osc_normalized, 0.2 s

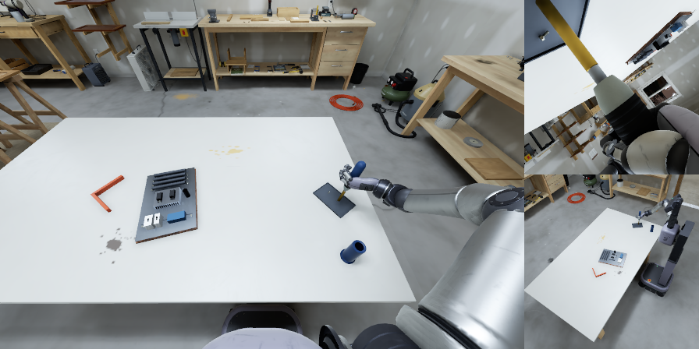R 575 -321 906, 99 11 -8, -13 98 -18, 0, tips 14 55 98, 17 60 105, 4 32 102, -10 44 100. Base. Head 0 50. Camera 128 -3 1406, 65 0 -76, 0 -100 0

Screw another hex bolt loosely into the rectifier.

[-0.004, -0.048, 0.000, 0.002, -0.005, -0.229, 1.00, 0.000, 0.000, 0.000, 0.000, 0.000, 0.000, 0.000, 0.000, 0.000, 0.000, 0.000, 0.000, 0.000, 0.000, 0.000, 0.000, 0.000]
